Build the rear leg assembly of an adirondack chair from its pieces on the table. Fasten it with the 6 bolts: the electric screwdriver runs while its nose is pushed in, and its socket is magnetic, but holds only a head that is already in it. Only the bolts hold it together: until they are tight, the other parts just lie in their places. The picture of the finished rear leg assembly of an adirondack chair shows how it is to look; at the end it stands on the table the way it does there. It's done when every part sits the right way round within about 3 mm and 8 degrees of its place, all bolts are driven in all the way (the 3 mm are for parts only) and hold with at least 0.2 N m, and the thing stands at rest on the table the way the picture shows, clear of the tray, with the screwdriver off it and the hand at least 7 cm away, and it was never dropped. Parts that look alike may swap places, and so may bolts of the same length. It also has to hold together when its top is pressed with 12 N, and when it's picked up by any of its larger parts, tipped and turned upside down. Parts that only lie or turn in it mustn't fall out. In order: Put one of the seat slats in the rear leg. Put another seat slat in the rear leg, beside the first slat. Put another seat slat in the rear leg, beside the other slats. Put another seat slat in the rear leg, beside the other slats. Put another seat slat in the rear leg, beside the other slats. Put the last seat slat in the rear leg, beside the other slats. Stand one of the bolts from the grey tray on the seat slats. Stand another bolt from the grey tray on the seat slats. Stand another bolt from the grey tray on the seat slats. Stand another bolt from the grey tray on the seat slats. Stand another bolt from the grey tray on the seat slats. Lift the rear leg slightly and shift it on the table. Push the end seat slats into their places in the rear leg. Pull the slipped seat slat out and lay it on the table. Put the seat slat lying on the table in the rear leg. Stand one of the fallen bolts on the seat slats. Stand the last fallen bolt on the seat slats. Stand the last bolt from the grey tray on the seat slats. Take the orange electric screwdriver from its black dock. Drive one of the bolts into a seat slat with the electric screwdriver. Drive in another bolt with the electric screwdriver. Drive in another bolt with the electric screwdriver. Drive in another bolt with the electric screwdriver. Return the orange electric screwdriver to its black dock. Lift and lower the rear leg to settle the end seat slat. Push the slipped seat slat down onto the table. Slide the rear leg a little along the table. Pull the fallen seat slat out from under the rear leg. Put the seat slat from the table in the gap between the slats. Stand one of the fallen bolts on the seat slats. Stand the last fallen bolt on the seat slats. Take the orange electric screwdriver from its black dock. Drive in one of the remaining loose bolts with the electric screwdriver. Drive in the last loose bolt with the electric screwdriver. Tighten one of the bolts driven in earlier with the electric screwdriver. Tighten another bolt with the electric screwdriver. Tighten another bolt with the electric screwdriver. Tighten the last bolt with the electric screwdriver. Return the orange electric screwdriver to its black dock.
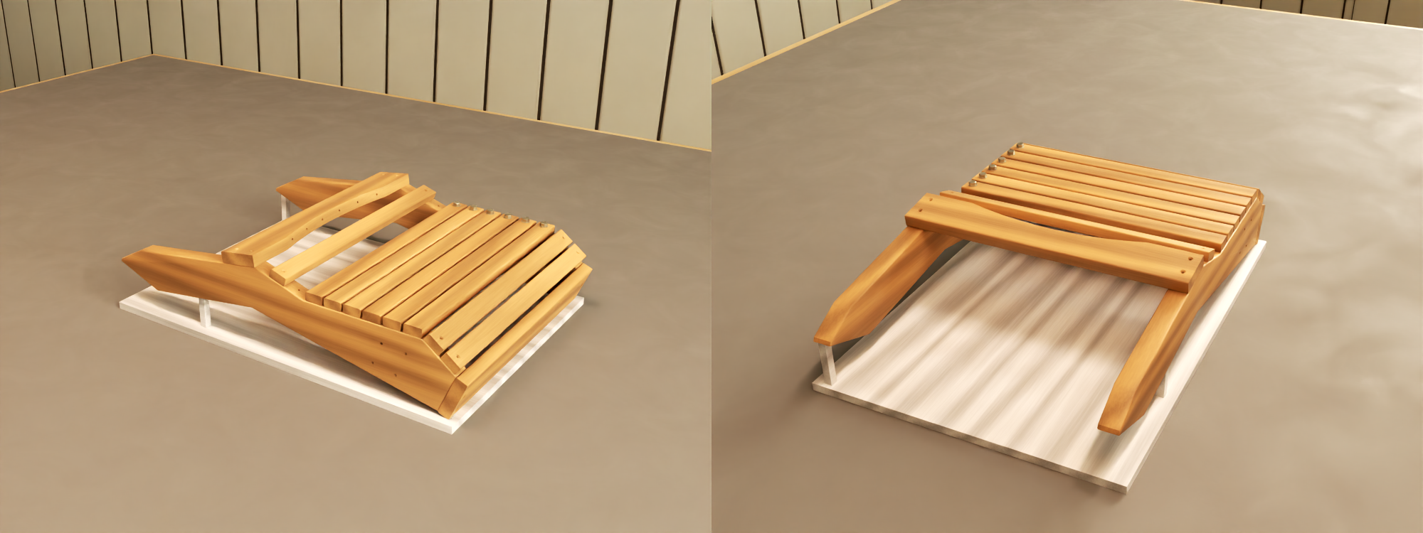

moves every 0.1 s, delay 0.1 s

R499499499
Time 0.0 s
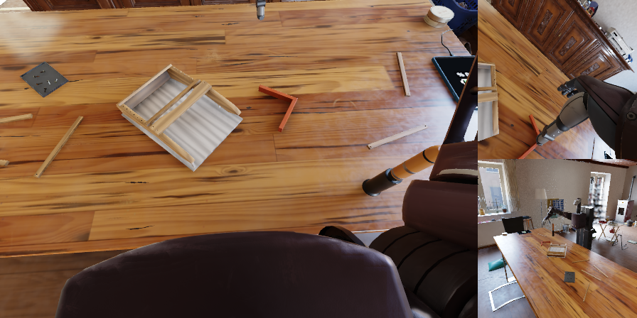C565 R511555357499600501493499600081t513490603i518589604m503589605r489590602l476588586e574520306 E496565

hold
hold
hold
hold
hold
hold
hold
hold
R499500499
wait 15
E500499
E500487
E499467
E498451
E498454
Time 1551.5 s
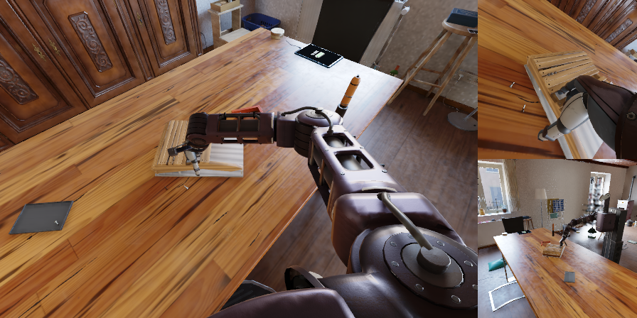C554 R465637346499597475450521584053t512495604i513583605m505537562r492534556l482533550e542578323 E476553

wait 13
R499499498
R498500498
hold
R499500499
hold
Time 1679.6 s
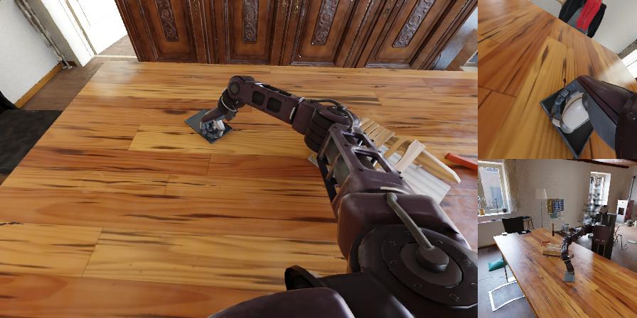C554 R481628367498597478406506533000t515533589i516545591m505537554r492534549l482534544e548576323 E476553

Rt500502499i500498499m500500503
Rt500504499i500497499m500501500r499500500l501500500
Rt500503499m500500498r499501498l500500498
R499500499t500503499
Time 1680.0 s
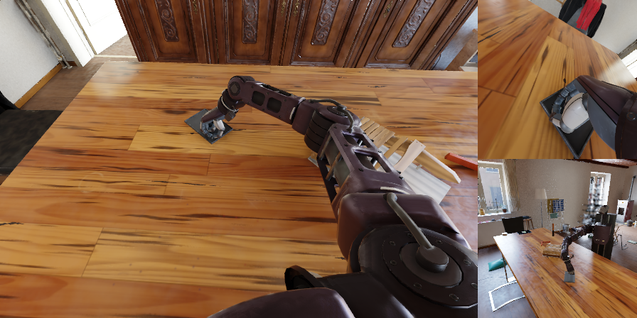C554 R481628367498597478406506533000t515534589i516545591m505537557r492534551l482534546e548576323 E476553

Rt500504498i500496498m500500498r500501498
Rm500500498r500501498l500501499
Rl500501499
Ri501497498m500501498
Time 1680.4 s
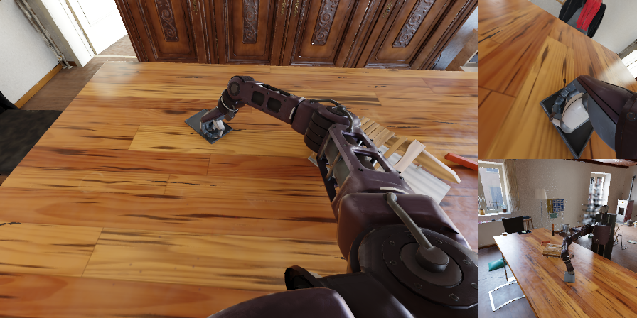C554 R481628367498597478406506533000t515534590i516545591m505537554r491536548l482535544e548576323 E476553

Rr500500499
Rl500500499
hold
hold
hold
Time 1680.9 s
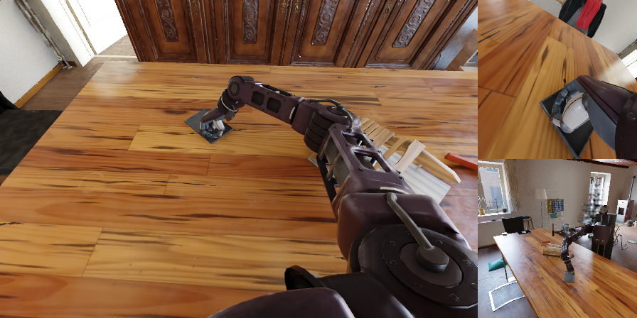C554 R481628367498597478406506533000t515534589i516545591m505538553r491536547l481535543e548576323 E476553

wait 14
Rt501504499
hold
hold
Rt501504498
hold
hold
hold
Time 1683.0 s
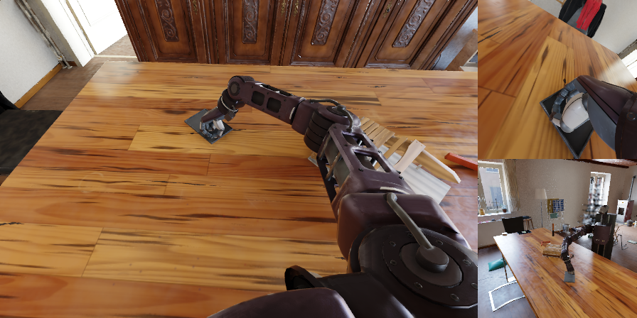C554 R481628367498597478406506532000t515534590i516545591m505538553r491536547l481535543e548576323 E476553

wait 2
Rt501503498i500497499
R500500499t501503499i500498500l501500501
R500498499t501502499m500499501r500500501
R500493500m500499502
R500486500r500500502l500499501
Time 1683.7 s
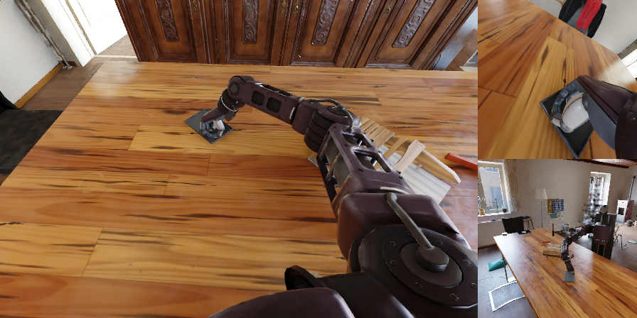C554 R481628367498597478406506532000t515534590i516545591m505538553r491536547l482535543e548576323 E476553

R499476499m500500502l500499502
R500469498t500502499r500499501
R500464498m500500502r500499501
R500462499
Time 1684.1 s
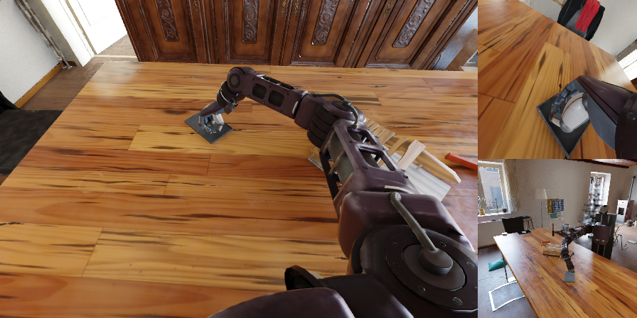C554 R481620367498598478406506533000t516534590i516545591m505537555r492535549l482534545e550573324 E476553

R499462499
R499464499
R499468499
R499475500
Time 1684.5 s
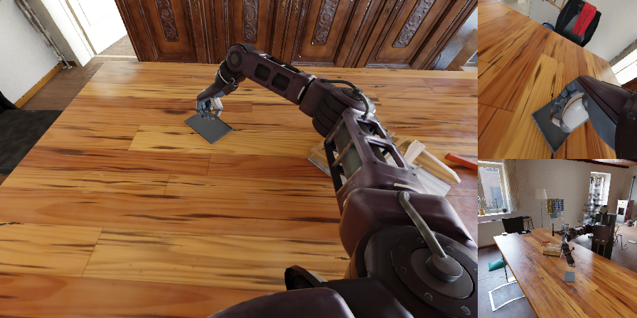C554 R481606367498598478406506533000t516534590i516545591m505537557r492535550l482534545e551567325 E476553

R499486499r500500501
R499493499
hold
hold
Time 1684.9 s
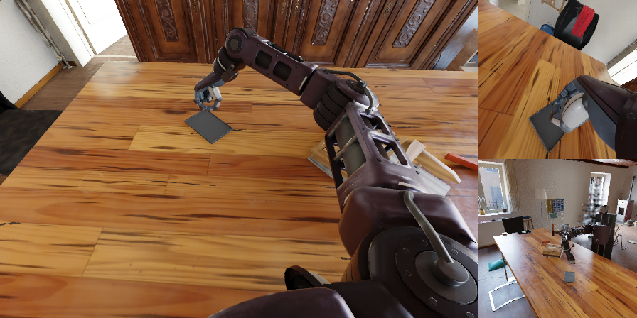C554 R481599367498597478406506533000t516534590i516545591m505537557r492535551l482534545e551564326 E476553

R499500499
hold
hold
Rl500500501
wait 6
Rt500502500
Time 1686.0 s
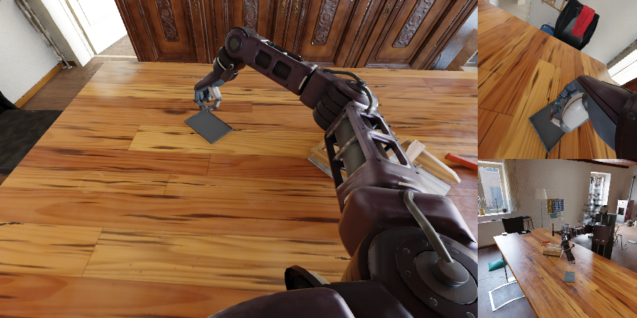C554 R481599367498597478406506532000t516534590i516545591m505537557r492535551l482534546e550564326 E476553

hold
hold
Rt500502499i500497499
hold
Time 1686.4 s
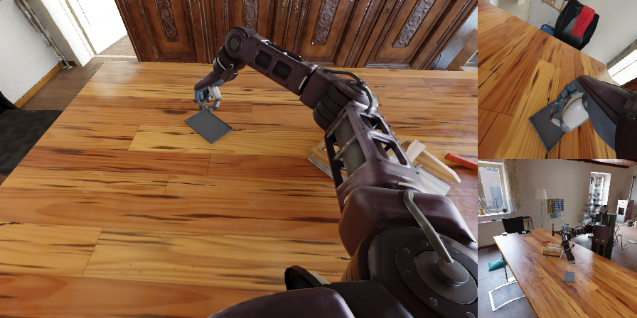C554 R481599367498597478406506533000t515534591i516545592m505537557r492535551l482534546e550564326 E476553

hold
hold
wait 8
B496498494
B488494479
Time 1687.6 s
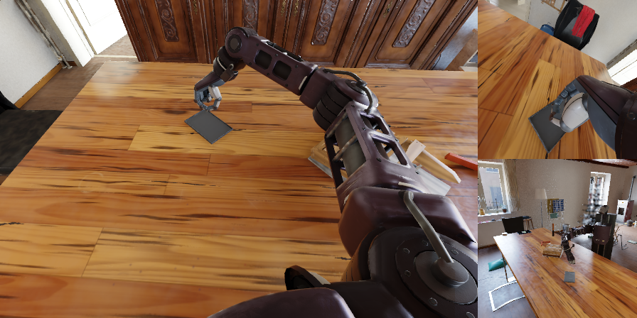C554 R481599367498597478406506533000t515534591i516544592m505537557r492535551l482534546e550564326 E476553

B477488461
R503497497501501501500 B467484446
B461481437
B459481433
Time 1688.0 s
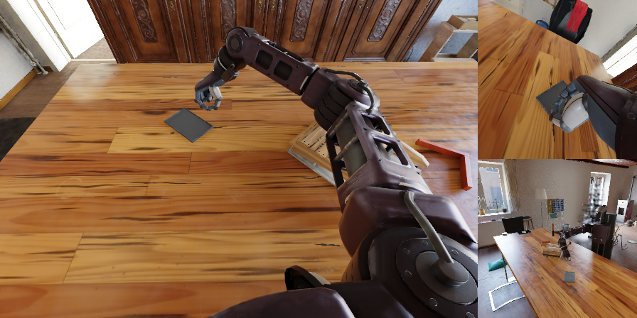C554 R482599366498598478406506533000t515534591i516544592m505537557r492535551l482534546e552564325 E476553

B461482436
B467485445
B477488461
B488494479
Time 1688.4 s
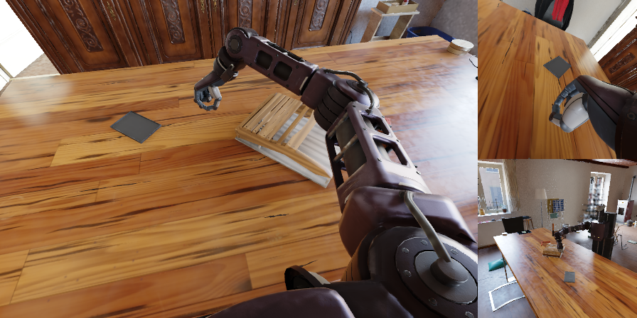C554 R480599367497598478406505533000t515534591i516544592m505537557r492535551l482534546e550564326 E476553

hold
hold
hold
hold
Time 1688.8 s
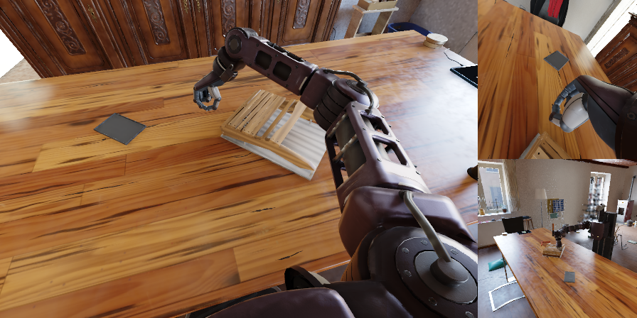C554 R481599367498598478406505533000t515534591i516544592m505537557r492535551l482534546e551564326 E476553

hold
hold
hold
hold
hold
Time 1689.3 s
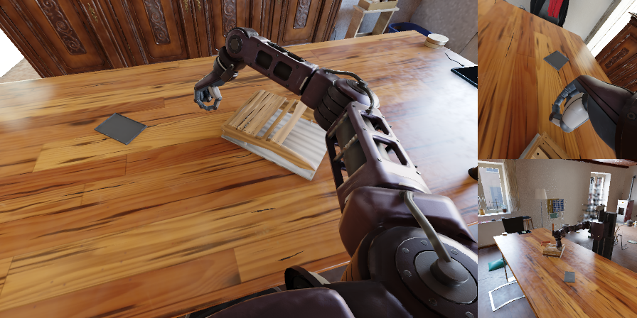C554 R481599367498598478406505533000t515534591i516544592m505537557r492535551l482534546e551564326 E476553

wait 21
Rt499503498
hold
hold
hold
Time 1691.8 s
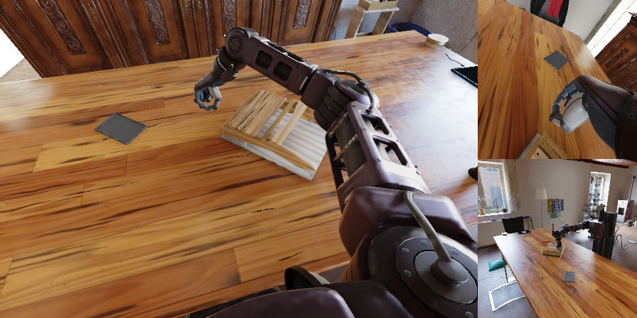C554 R481599367498598478406505533000t515534590i516544592m505537557r492535551l482534546e551564326 E476553

hold
hold
Rt501502499
R501500499
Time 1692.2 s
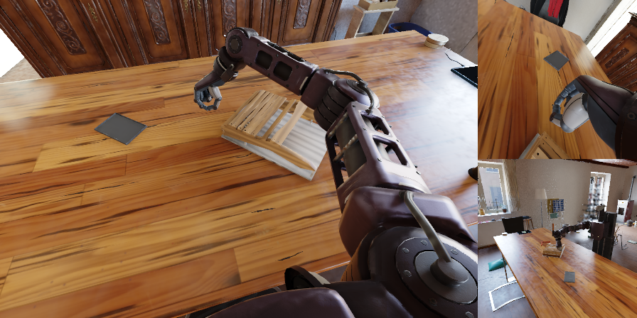C554 R481599367498598478406505533000t514534590i516544592m505537557r492535551l482534546e551564326 E476553

R503500500501501500500
R511501502505503499500
R519501504508505498500
R529502507511508496500
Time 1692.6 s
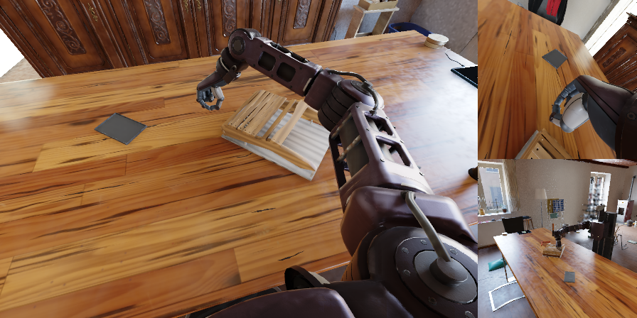C554 R484600368498598482407505536000t515534591i516544592m505537557r492535551l482534546e553564326 E476553

R534502509514510496500
R538503511515511495500
R539504511515511495500
R538505510514510494500
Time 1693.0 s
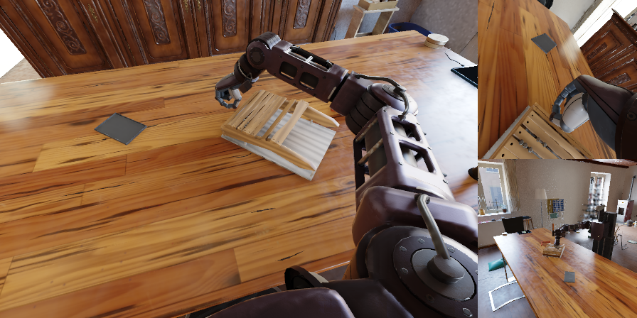C554 R497601372502600500412502548000t515534591i516544592m505537557r492535551l482534546e565564322 E476553

R534507508513509494500
R525510506510507495500
R516513504507505497500
R508513502
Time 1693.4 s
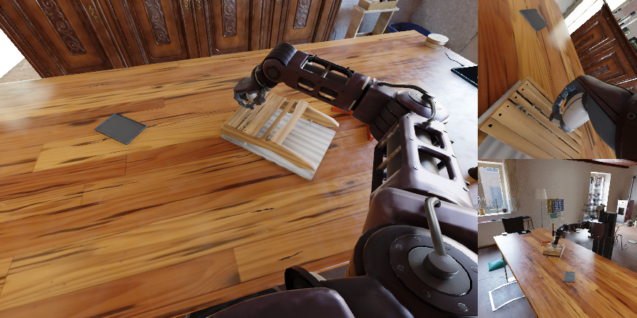C554 R509604376510598515419499558000t515534591i516544592m505537557r492535551l482534546e575564317 E476553

R503512500
R500508499
R499505499
hold
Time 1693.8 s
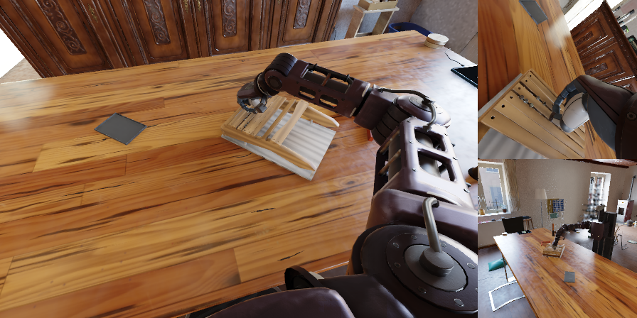C554 R511609377511598517419499559000t515534591i516544592m505537557r492535551l482534546e576566316 E476553

hold
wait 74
R499499499501500499500
R499500498
R499501497501499499500
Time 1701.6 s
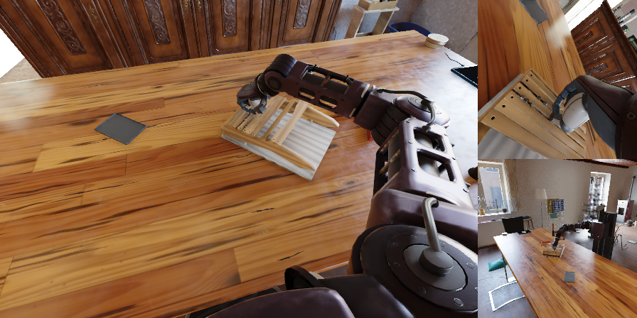C554 R511609377511598517419499559000t515534591i516544592m505537557r492535551l482534546e576566316 E476553

R500502496501498499500
R500502497501498499500i501498498
R500501498500498499500
hold
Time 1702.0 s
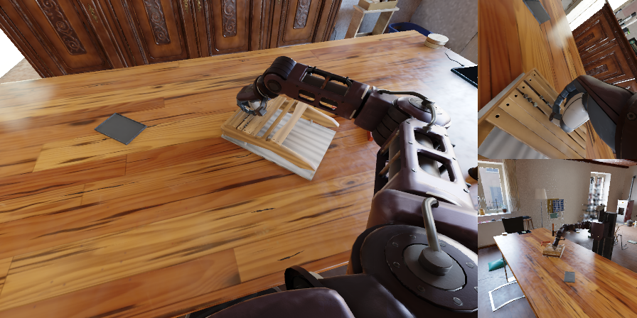C554 R511610376512598518418499557000t515534591i516544592m505537557r492535551l482534546e577566316 E476553

hold
hold
Ri500498499
hold
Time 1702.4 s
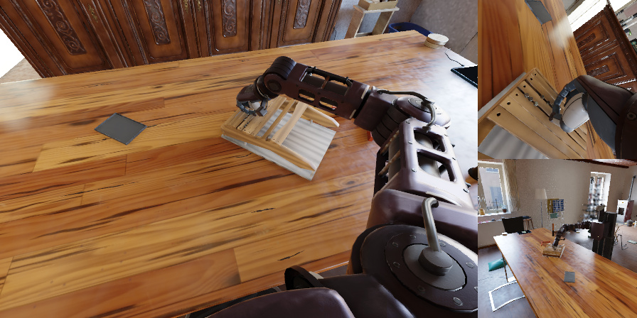C554 R511610376512598518418500557000t515534590i516544591m505537557r492535551l482534546e577566316 E476553

hold
Rt500501500i500499500
Rt500499500i500501500
Rt500496500i500503500
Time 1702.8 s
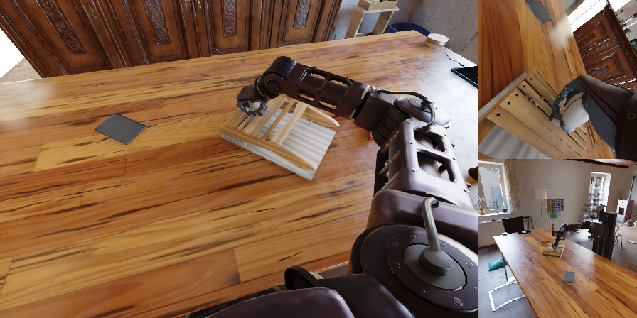C554 R511610376512598518418500557000t515534591i516544591m505537557r492535551l482534546e577566316 E476553

Rt500494500i500506500
Rt500494500i499507500m500500503r500500502l500500501
Rm500500504
Rm500500504l500500501
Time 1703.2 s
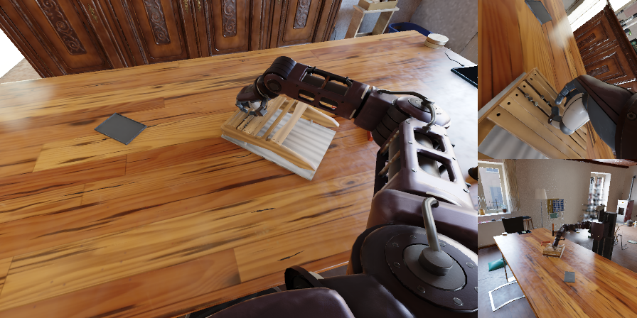C554 R511610376512598518418500557002t515529591i516550591m505537557r492535551l482534546e577566316 E476553

Rm500500503r500500502l500500501
Rr500499503l501499503
hold
R499498499
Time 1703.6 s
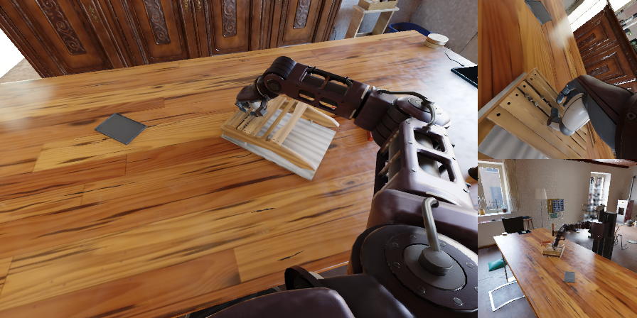C554 R511610376512598518418500557006t515527591i515552591m505537562r492534555l482533549e577566316 E476553

R499496499
R501493502497500502500
R503491505493499505500
R506490508489499507500
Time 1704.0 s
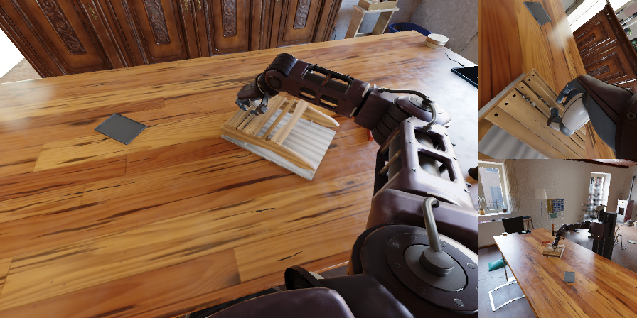C554 R511608376511598516418500557006t515527591i515552591m505537562r492534556l482533550e576566316 E476553

R507491509487498509500
R506493508489499508500e495495504
R503494505493499506500
R501496502
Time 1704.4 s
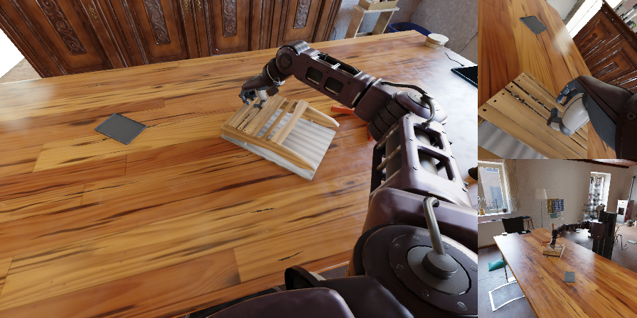C554 R513606379500600500416500555006t515527591i515552591m505537562r492534556l482533550e575564317 E476553

R500498500499500501500
hold
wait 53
R499498499
R500496499
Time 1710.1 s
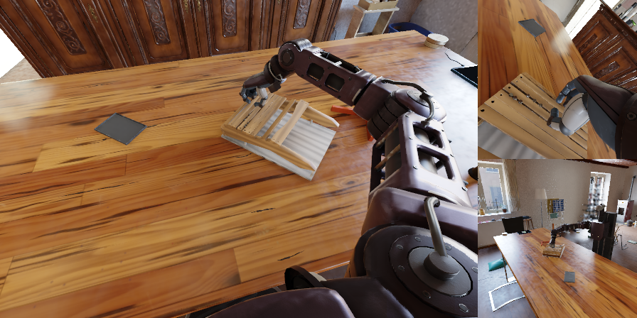C554 R514605380498600499416499555006t515527591i515552591m505537562r492534556l482533550e574564318 E476553

R500490499
R500486499500501499500t499495500i499505500
R502485499499504499500t498485501i497517500
R504488499498509499500t498480507i497525510
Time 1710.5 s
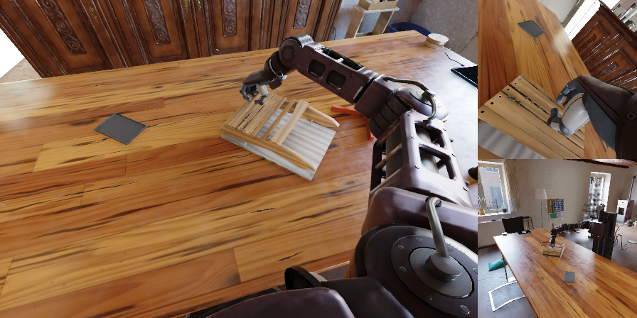C554 R514602380498600499417499555007t515526591i515553591m505537562r492534556l482533550e574563318 E476553

R507492499497514499500t499479512i498524514
R508495499496517499500t502481512i500514511
R509496498496518499500t500487507
R509497498496519499500t499493502i501502500
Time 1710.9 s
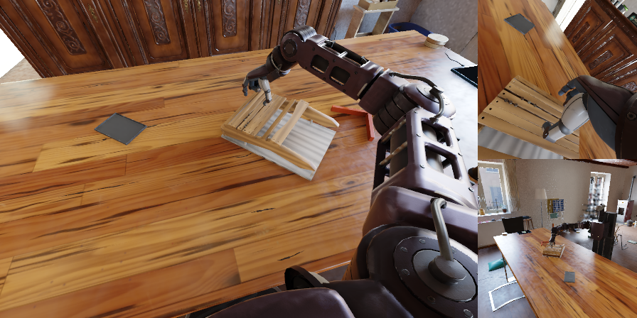C554 R516599380499600495427503568045t514502602i512582605m505537562r492534556l482533550e576561317 E476553

R509497498496519499500i500502500
R509496499496519500500
R509496499496519500500
R509497499496519500500
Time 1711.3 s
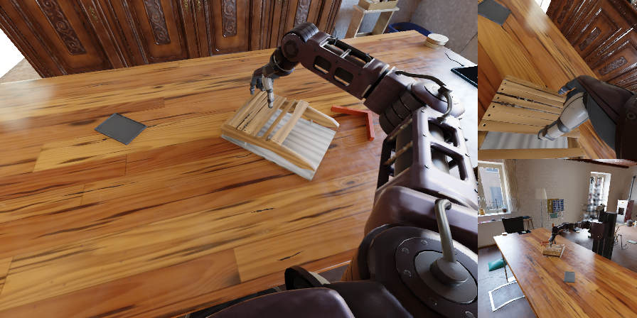C554 R520598379498599490446508584053t513495604i513584605m505537562r492534556l482533550e577560316 E476553

R508497498495518500500
R508497498495518501500
R509497498496519501500
R510497499497519501500
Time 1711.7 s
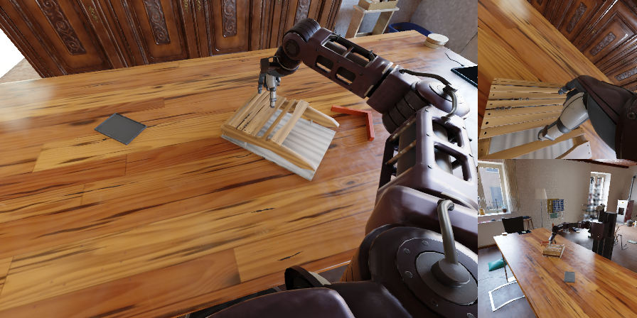C554 R523597378494599484469513594053t513495604i512583605m505537562r492534556l482533550e578559316 E476553

R510497499496519501500e503492499
R510497499496518501500
R510499501497514501500e503490499
R511502504498510501500
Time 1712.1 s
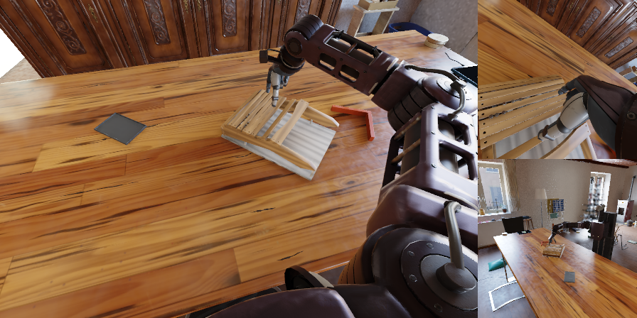C554 R526595378488597481494518598053t513495604i512583605m505537562r492534556l482533550e579556315 E476553

R512505507e501495499
R512508509
R511508510
R511510510
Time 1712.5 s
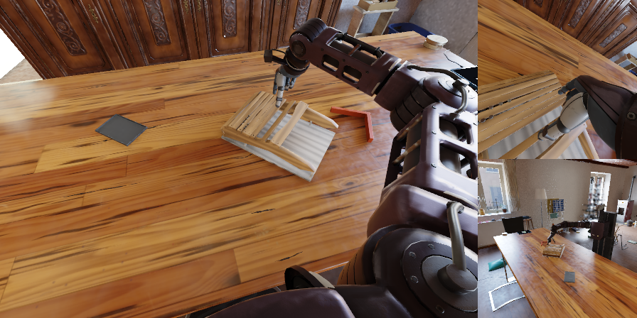C554 R531599381485597481502520598053t513495604i512583605m505537562r492534556l482533550e580557315 E476553

R511508509
R510508508
R507505505
R504503503
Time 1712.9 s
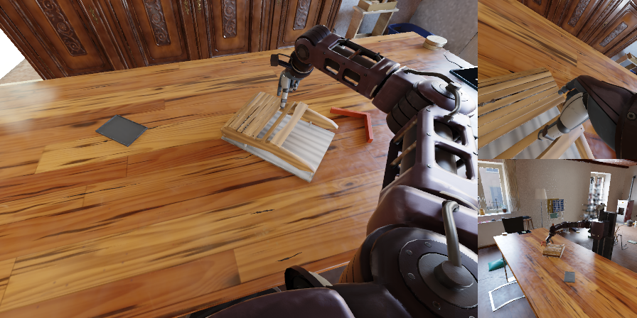C554 R535603385485597481502520598053t513495604i512583605m505537562r492534556l482533550e579558315 E476553

hold
hold
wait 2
R500499499500501500500
hold
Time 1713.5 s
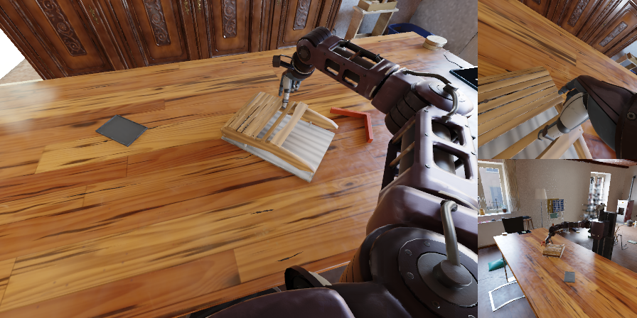C554 R536604386485597481502520598053t513495604i512583605m505537562r492534556l482533550e579559316 E476553

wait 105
R499500499
R499501499
R499503499
R500505499
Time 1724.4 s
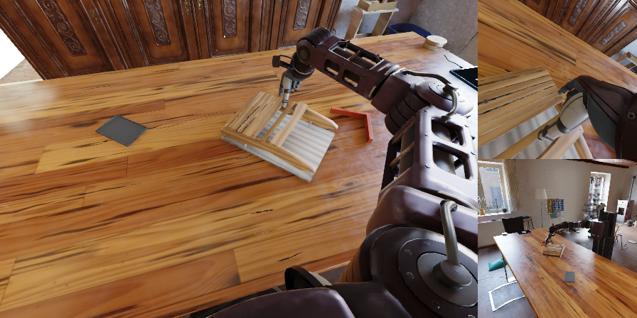C554 R536604386485597481503520598053t513495604i512583605m505537562r492534556l482533550e579559316 E476553

R500506499
R500504499
R500502499
hold
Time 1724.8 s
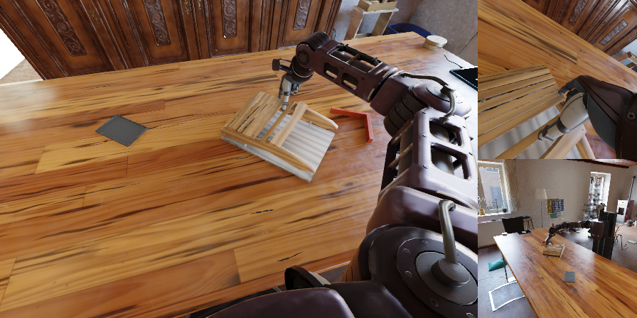C554 R537607386485597481503520598053t513495604i512583605m505537562r492534556l482533550e579559315 E476553

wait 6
R499500500
R499501500
hold
R499501499
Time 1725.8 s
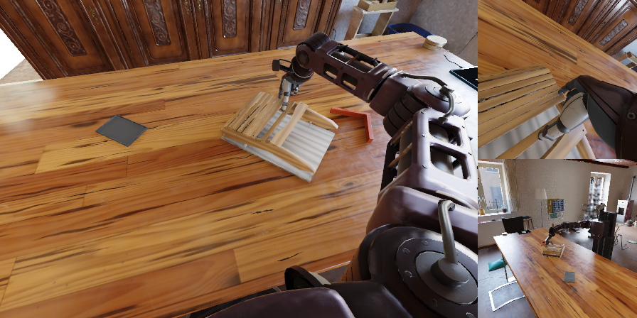C554 R537607386485597481503520598053t513495604i512583605m505537562r492534556l482533550e578560316 E476553

hold
hold
R499500499
R500501499
hold
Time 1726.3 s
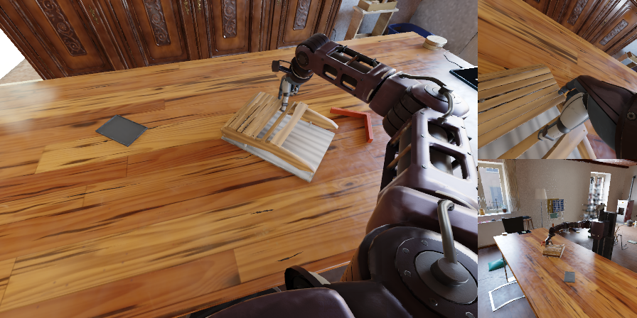C554 R536608386485597481503520598053t513495604i512583605m505537562r492534556l482533550e578560316 E476553

R500501499
hold
hold
R499500499
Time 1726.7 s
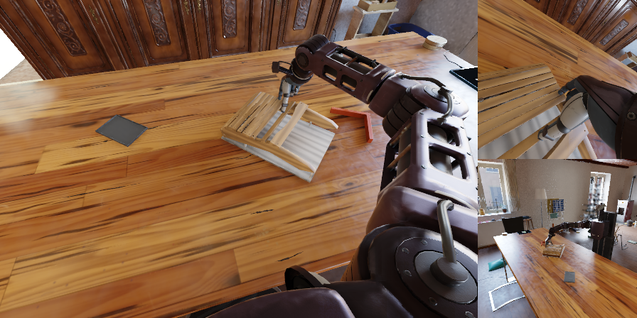C554 R537608386485597481503520598053t513495604i512583605m505537562r492534556l482533550e578560316 E476553

hold
R499500499
hold
hold
hold
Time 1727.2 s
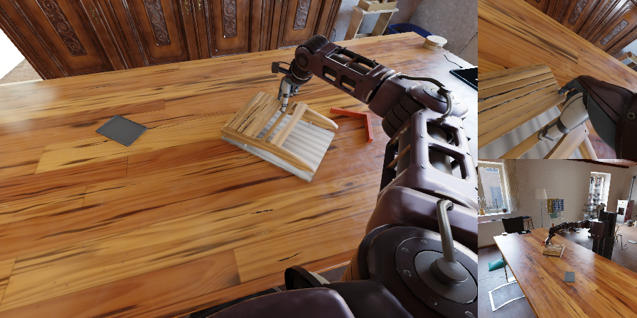C554 R536608386485597481503520598053t513495604i512583605m505537562r492534556l482533550e578560316 E476553

hold
hold
hold
hold
hold
